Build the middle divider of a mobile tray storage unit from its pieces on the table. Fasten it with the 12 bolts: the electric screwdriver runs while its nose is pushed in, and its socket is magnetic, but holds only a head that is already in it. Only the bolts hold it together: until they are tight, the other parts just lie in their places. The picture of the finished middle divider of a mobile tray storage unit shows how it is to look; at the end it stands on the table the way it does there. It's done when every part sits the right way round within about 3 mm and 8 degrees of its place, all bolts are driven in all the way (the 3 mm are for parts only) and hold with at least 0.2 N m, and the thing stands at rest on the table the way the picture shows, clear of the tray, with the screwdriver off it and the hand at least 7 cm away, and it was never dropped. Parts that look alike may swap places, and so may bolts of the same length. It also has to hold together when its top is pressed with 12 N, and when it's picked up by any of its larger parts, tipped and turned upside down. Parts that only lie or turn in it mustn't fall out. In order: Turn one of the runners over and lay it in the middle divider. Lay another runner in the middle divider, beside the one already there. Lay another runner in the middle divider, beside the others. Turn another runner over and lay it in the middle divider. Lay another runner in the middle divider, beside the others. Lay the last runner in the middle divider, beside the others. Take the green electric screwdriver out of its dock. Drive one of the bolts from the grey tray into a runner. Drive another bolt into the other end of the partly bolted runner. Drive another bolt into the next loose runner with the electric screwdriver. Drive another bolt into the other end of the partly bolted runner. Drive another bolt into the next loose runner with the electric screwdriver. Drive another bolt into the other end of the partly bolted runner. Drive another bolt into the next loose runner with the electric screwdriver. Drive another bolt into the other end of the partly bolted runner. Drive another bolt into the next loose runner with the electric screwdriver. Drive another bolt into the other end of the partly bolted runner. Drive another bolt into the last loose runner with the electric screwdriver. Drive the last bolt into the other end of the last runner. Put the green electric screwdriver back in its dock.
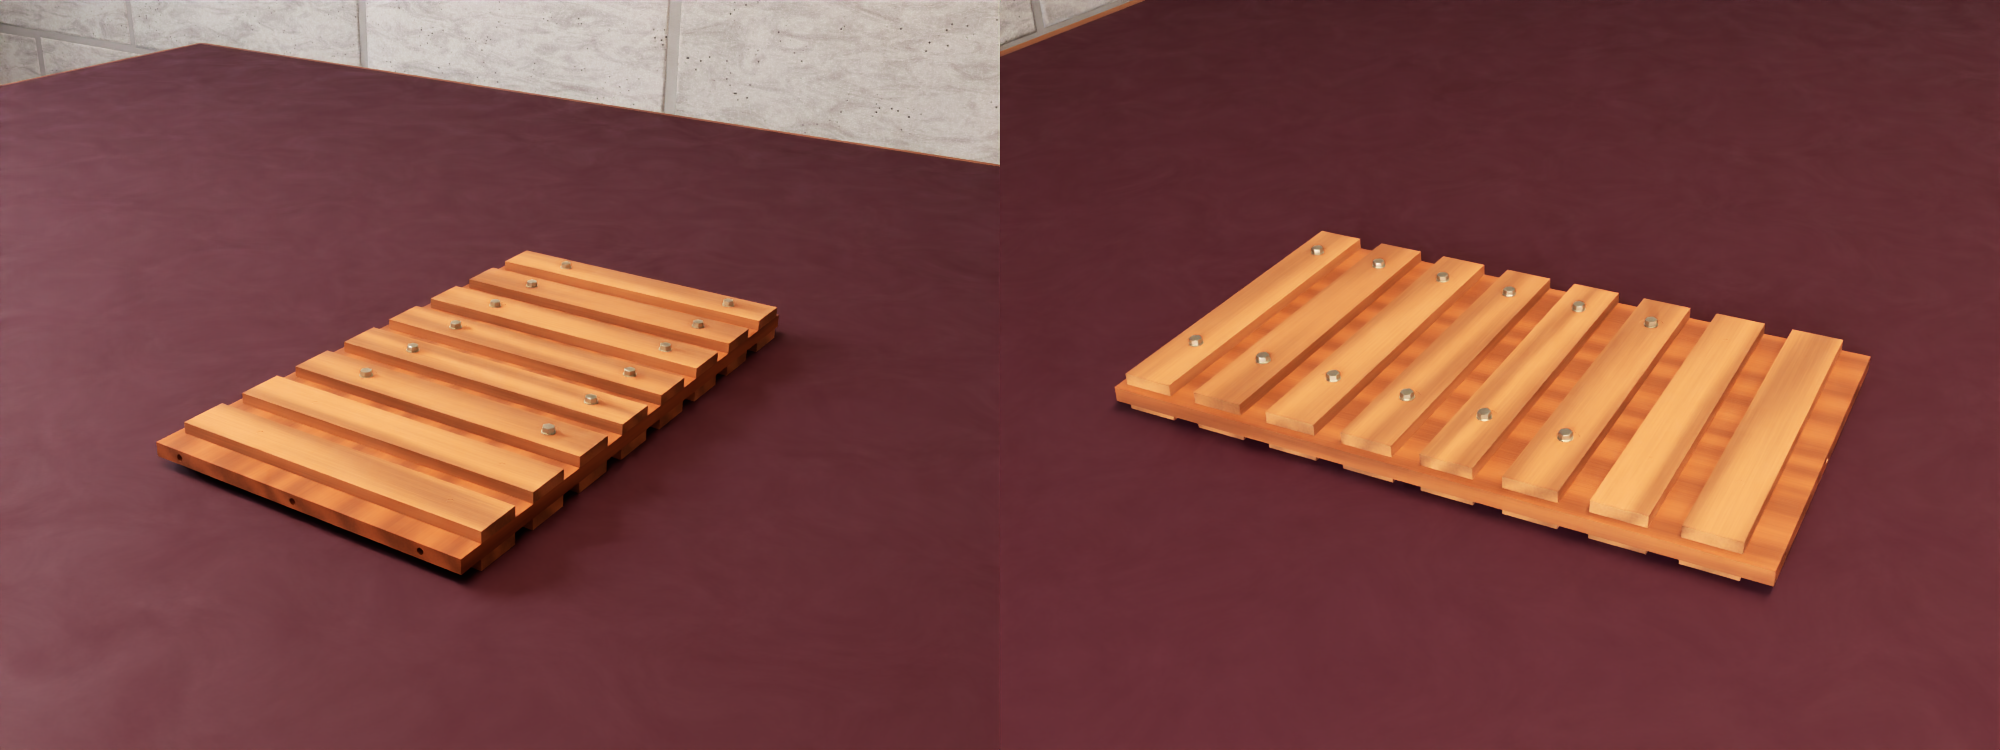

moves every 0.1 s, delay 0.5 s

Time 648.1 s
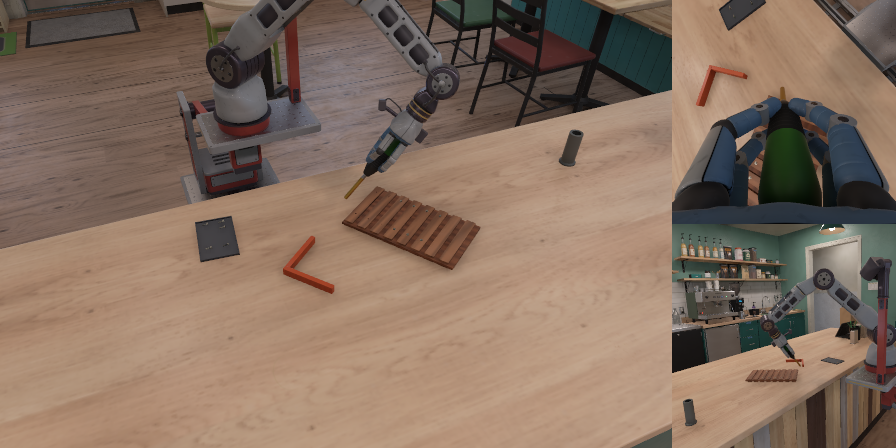C541 R524693526440579488512523597007t520490645i518513646m482513645r482489645e496588571

R454515492505494512500i501479490
R455516491505495511500i501479490
R458515493505496510500i501479490
R461515493504497508500i501479490
